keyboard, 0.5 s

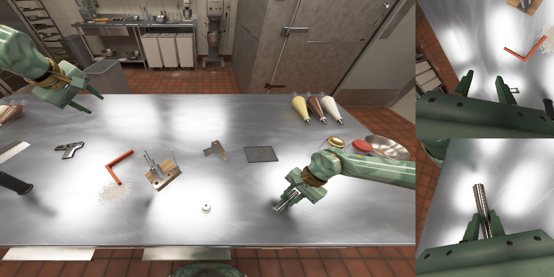R 306 543 198, -29 94 -19, -54 0 84, 24. L -381 250 401, 0 87 49, -50 42 -75, 50. Base. Head 0 46. Camera 563, 0 72 69, 100 0 0

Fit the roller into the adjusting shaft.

R> r42 w2 x24 L> d22 f1 s5 k2 e3 l1
